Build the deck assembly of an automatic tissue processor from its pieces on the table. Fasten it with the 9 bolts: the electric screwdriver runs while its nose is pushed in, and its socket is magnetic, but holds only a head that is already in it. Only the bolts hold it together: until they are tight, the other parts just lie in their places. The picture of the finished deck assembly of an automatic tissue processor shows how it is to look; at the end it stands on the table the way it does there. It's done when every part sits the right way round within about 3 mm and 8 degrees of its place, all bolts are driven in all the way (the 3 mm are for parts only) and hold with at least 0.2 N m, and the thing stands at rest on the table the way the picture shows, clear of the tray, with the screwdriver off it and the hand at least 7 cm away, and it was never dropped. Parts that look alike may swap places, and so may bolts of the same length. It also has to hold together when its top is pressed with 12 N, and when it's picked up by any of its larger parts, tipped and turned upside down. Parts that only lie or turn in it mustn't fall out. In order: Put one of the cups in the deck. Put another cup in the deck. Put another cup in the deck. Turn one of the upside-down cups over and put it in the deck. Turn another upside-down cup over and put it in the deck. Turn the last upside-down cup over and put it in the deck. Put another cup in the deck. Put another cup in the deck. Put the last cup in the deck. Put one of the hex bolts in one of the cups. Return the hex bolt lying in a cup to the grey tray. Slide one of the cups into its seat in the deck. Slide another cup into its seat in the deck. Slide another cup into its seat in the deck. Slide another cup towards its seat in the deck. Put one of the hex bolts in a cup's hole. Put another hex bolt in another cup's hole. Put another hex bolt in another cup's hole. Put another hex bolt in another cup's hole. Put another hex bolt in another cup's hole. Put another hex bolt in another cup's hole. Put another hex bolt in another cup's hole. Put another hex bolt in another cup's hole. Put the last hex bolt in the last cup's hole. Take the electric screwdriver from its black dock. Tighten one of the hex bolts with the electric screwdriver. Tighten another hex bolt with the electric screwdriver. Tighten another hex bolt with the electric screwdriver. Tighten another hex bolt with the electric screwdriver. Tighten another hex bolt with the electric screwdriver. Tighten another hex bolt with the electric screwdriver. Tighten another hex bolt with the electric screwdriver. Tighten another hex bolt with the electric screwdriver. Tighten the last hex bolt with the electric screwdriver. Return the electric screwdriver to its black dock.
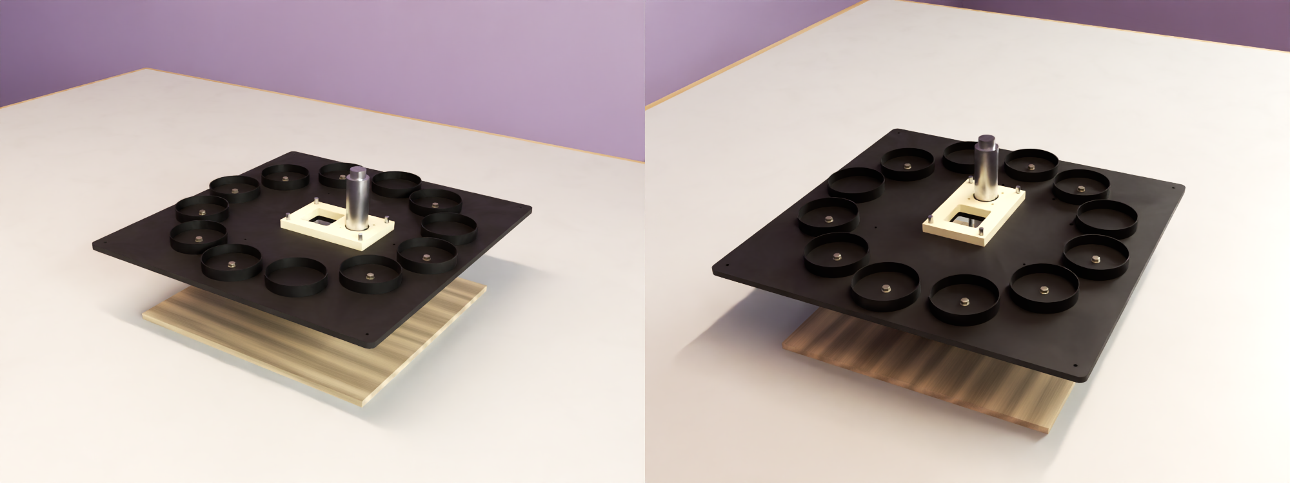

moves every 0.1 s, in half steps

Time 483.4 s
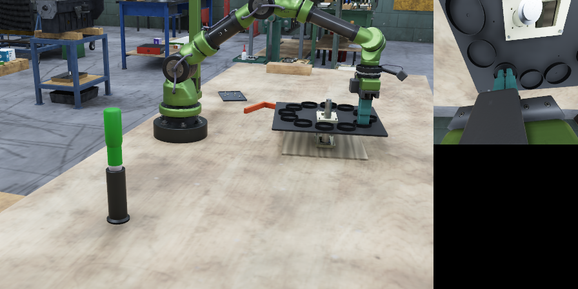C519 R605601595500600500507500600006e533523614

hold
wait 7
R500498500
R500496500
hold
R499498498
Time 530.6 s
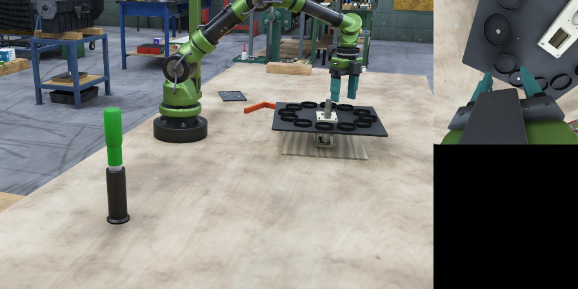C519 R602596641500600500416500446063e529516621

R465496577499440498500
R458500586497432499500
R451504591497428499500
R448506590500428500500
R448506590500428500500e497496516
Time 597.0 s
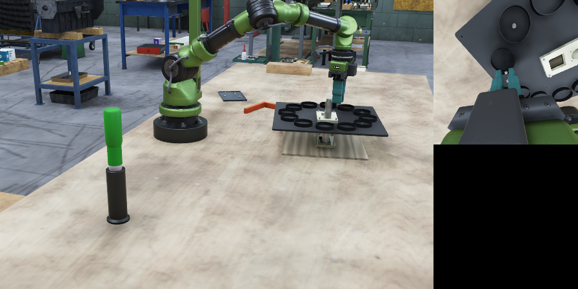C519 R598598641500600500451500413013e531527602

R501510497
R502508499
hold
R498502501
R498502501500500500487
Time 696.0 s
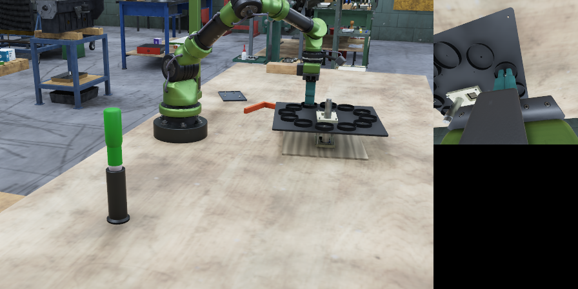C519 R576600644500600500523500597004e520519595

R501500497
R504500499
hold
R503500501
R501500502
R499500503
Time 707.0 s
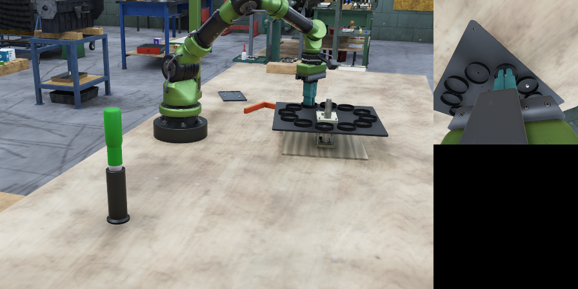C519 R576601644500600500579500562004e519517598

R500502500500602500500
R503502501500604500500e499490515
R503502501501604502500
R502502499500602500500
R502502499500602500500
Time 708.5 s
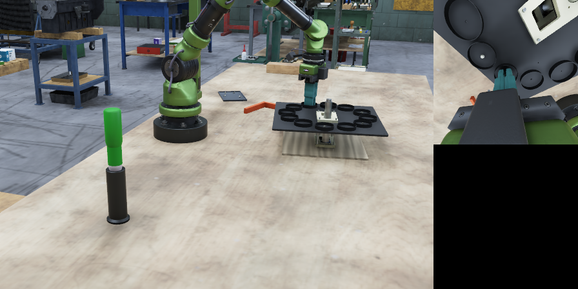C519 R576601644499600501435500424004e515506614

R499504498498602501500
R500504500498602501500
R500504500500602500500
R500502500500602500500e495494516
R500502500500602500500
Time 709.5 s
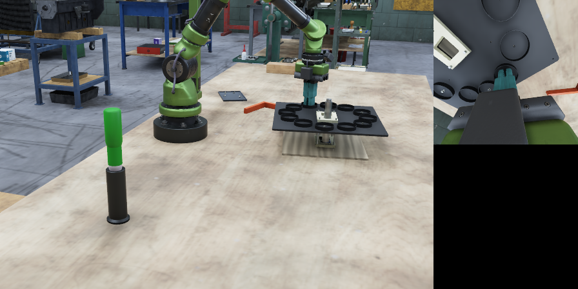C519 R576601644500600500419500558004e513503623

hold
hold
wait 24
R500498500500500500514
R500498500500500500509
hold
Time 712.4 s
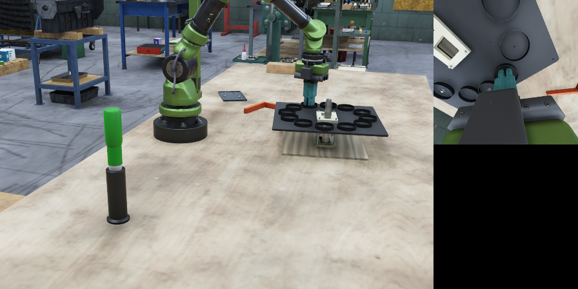C519 R576601644500600500418500558010e513503623

hold
hold
R500498500
R500494500
R498488501
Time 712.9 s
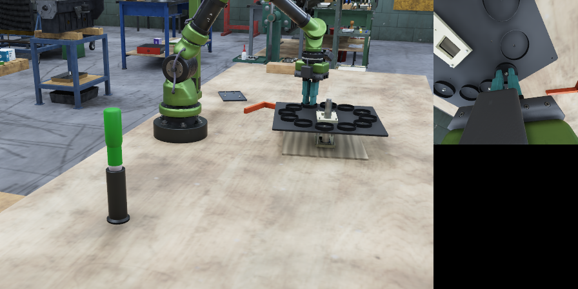C519 R576600644500600500418500558013e512503623

R498482501
R498478507500496500500
R494480519500492500510
R488484540500482500500
R485490560500472500500
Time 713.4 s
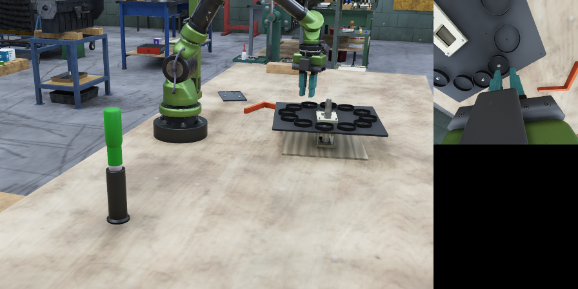C519 R574595649500600500414500552020e510501625

R480498577498464501500e509504514
R474504589498460501500
R469508595498458501500
R467510596498458501500
R465510595498460501500
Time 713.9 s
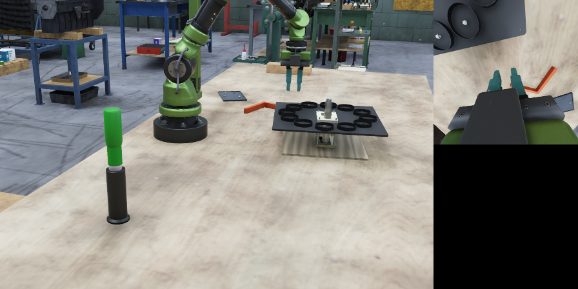C519 R567596673500600498401500516023e513503631

R465510595500460500500
R464512593500458500500
R462514591500458500500
R460516592498460501500
R457516591498460501500e526524544
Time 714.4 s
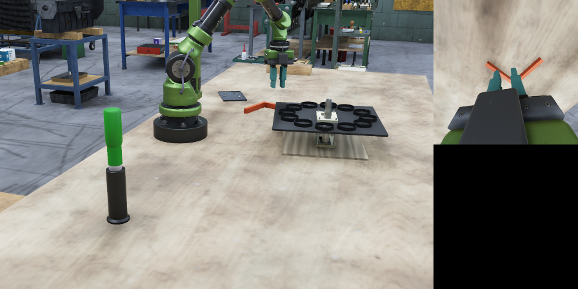C519 R557600699500600496403500477023e518507643

R455516590500460500500
R456518587499462498500
R453520586499462498500
R450520587500460500500
R449522585500460500500
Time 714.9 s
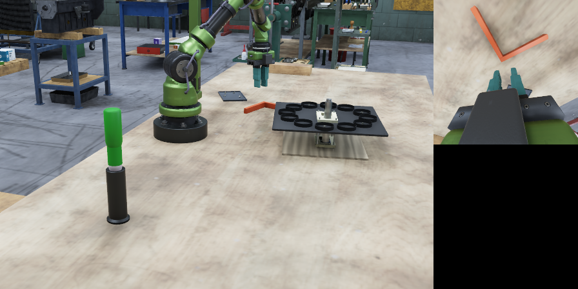C519 R544605723502600496418499442023e522515658

R450524583499462498500
R449526581501462497500e500540561
R449528579502462499500
R449530574500464500500
R452532569499468498500e498552556
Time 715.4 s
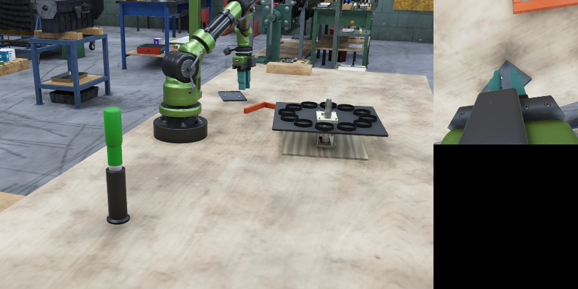C519 R528614747505600496447499415023e521526676

R463534553499474498500e507552540
R474532536502482499500e507544527
R486524520502490499500
R494516508e508518506
hold
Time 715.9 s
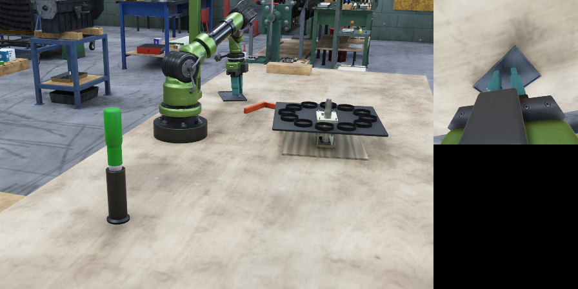C519 R523620755506600497457500409023e523536683

R500502500
hold
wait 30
R500502500500498500491
R500506500e506508500
R500508500500498500500
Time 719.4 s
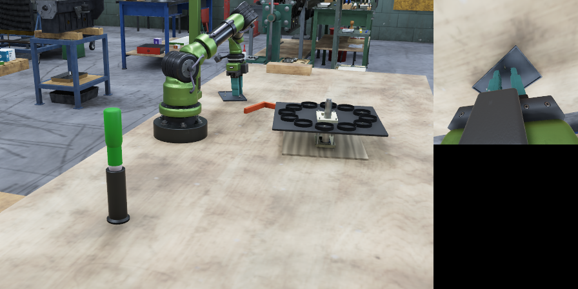C519 R523621755506600497458500409023e524537683

R500510500e510514499
R498510501
R500508500
hold
R500502500
R500502500500500500485
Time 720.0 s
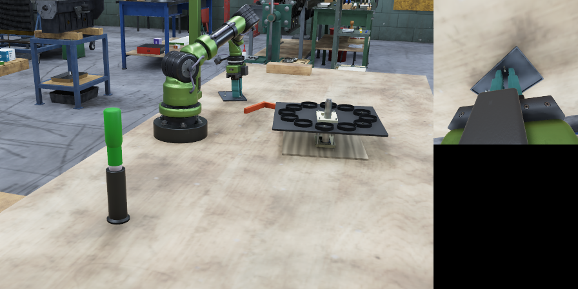C519 R523623755506600497459500409014e525539683

hold
hold
hold
hold
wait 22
R500498500
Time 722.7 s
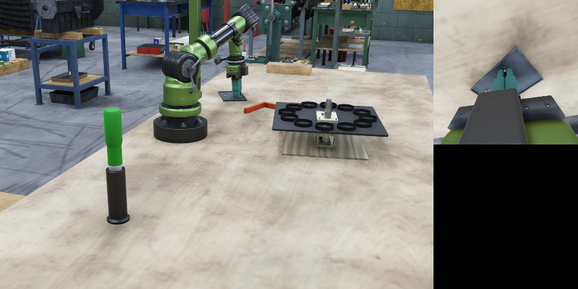C519 R523623755506600497459500409006e525539683

R500496500
R500492500
R500486500
R505480496501502502500
R513476487501506504500
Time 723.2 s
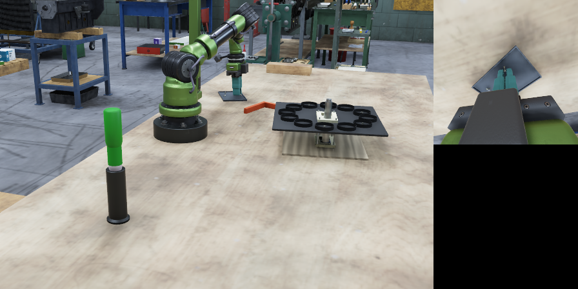C519 R524620754506600497458500409006e525537682

R524474473502512506500
R540472457505520509500
R553468444506526513500e540480427
R560468435510530516500
R565470429510532516500
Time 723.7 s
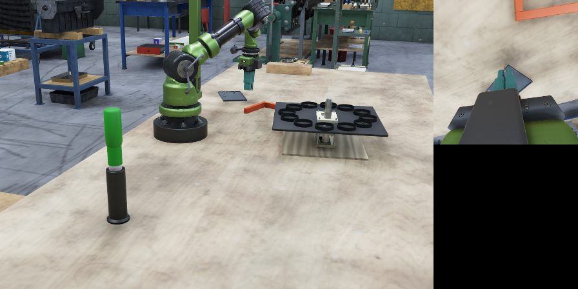C519 R535612742496600503441500419006e533531665

R563470425512534515500
R563472424513534514500e524484397
R562472422513534513500
R561474420513534513500
R563476419515536512500e503494398
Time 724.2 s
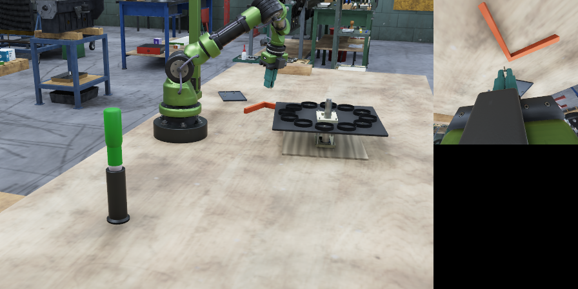C519 R553604720487597519418500443006e538526637

R563476417516536509500
R558476417518534509500
R556478417517534507500e482502405
R556482415517534507500
R553486414519534506500
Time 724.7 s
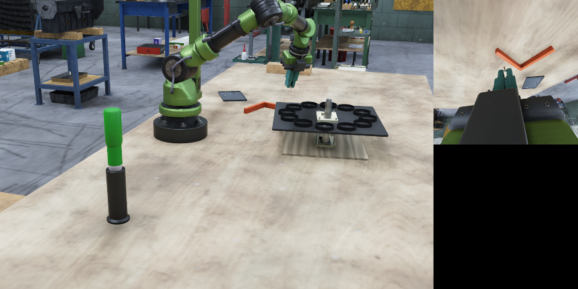C519 R569598697489591539404500474006e534527610

R554488410520536504500
R551488408520536502500e462516414
R549486407520536502500
R549488409519534500500
R549492407518534498500
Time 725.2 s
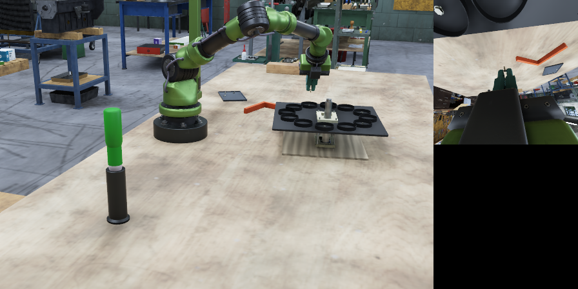C519 R583594672504582558400500508006e523531587

R546494406518536498500e455528435
R542496407520538495500
R540498412519536494500
R534500421517532494500
R525504437511524496500
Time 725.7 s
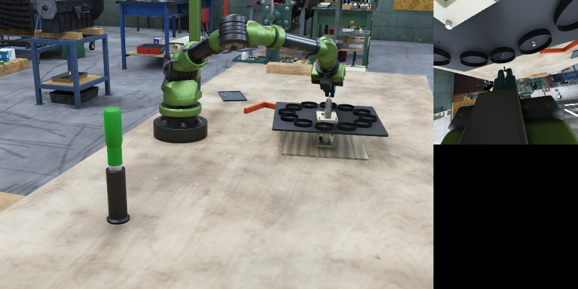C519 R594593647529570566408500540006e511538572

R516508454507516496500
R512508473505510496500
R505508490
R501508497
hold
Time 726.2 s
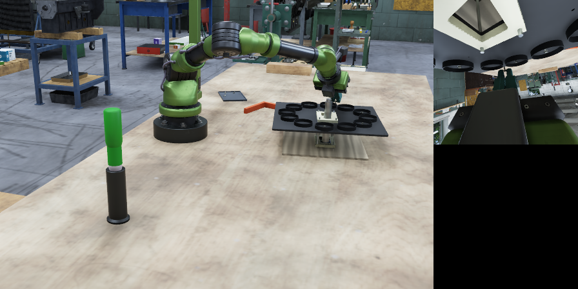C519 R597595640536566566412500548006e507541569

hold
hold
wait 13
R502504499
R503508501e503508497
R503508503
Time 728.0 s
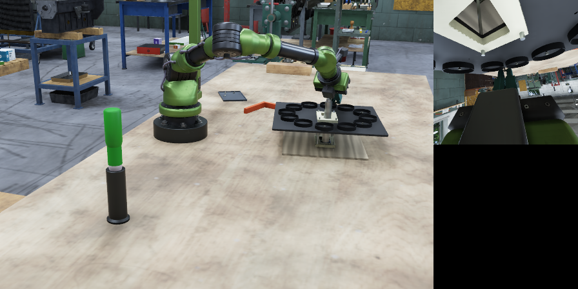C519 R597596640536566566412500548006e508541569

R501506504
R503506503500502500500
R504504505
R503502508
R503500508
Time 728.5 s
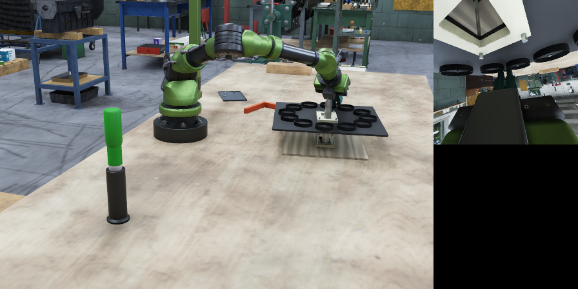C519 R598597642536566566412500548006e509542569

R504498507
R504498505
R501500504
R501502502
R501502502
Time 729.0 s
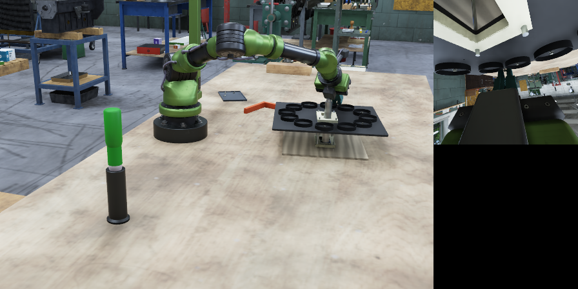C519 R599597643536566566412500548006e510541570

hold
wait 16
R500500500500500500514
R500500500500500500509
hold
hold
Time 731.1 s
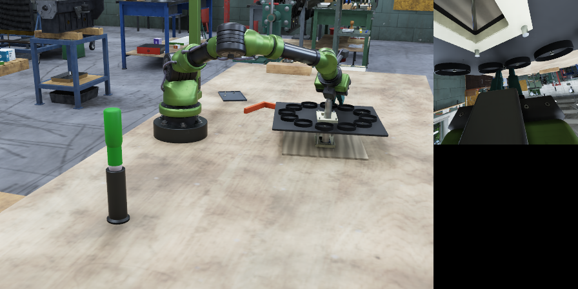C519 R599597643536566566412500548015e510542570

hold
R500498500
R500496500
R500492500498496501500
R500488500496492501500
R500488500491482505500
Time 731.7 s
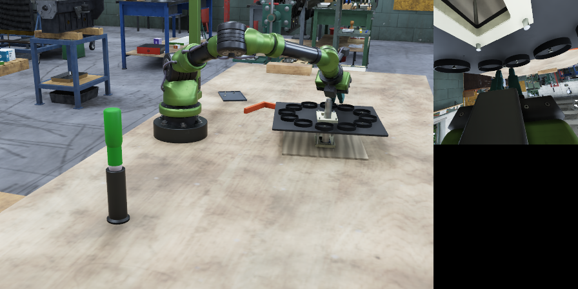C519 R598596643535567566411500546015e511541571

R500490500486472507506
R499494498479460507500e545498531
R497500499475450507500
R498502501472444503500
R497502499468442500500
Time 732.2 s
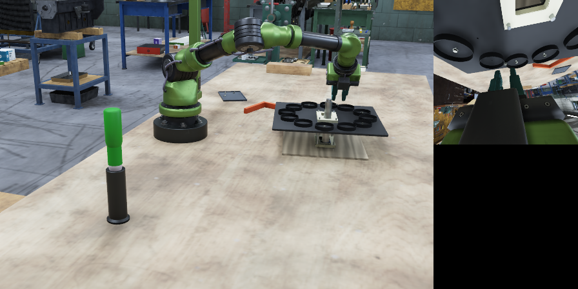C519 R598594643504581558400500507021e523539581

R497502497468442498500
R497504497466440495500
R497504499467438490500e533486559
R499504498468438488500
R499506498471438483500
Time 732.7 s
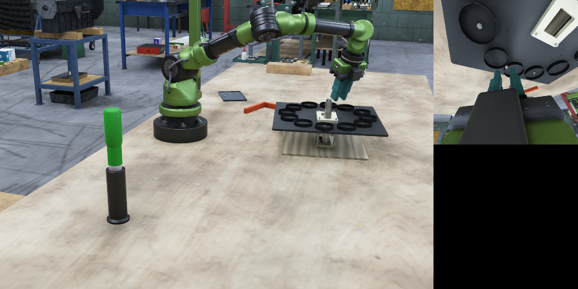C519 R598595642485595526413500451021e534534598

R499506498473436477500
R499506496476442479500
R499506496480450479500e489482504
R499506498488462483500
R499504498494478489500
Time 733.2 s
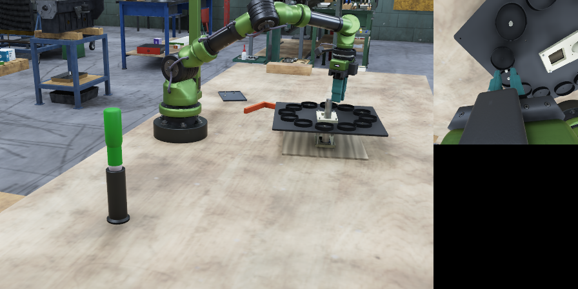C519 R597597641498600501448500415021e532528602

R500502500498490494500
hold
hold
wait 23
R500502500500500500494
R500506500
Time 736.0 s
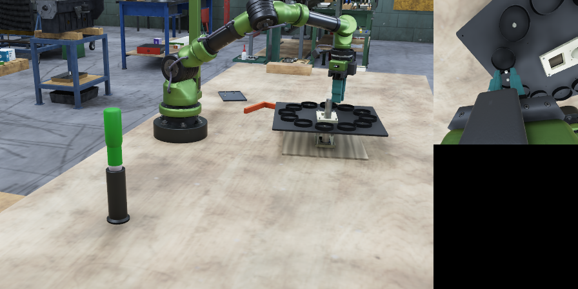C519 R597597641500600500451500413021e531528601

R499510498500500500492
R499510498
R500508500
R500506500
hold
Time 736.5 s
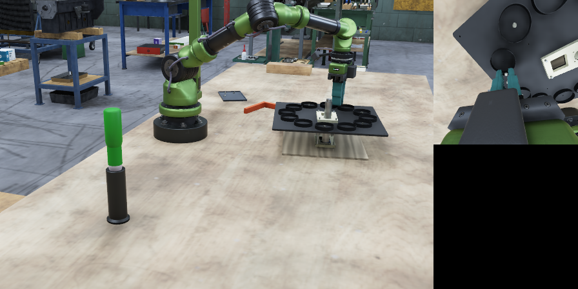C519 R597600641500600500451500413013e532528601

hold
R500500500500500500487
hold
hold
hold
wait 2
